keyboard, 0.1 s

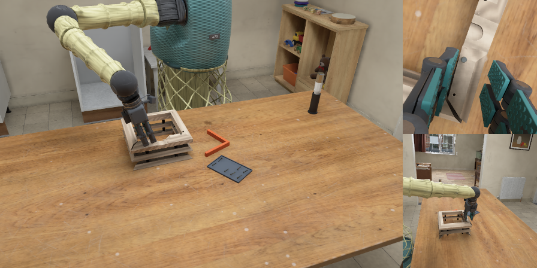R -191 683 1044, 23 97 11, 40 1 -92, 38. Base. Camera 816, 1 54 84, 100 -1 0

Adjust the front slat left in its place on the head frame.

> f3 s1
